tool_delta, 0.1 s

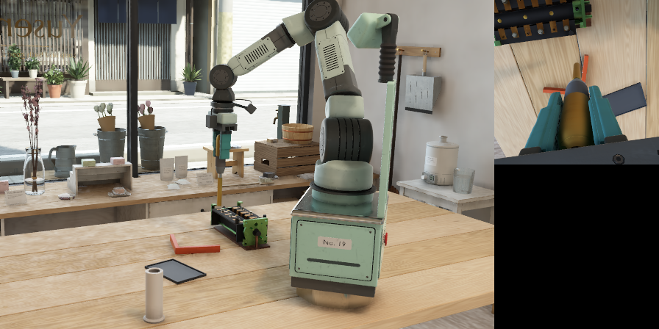R -64 333 1818, 0 100 0, 50 0 -87, 30. Camera 623, 1 20 98, 100 -3 0

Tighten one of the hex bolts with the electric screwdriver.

R537494515500500505490
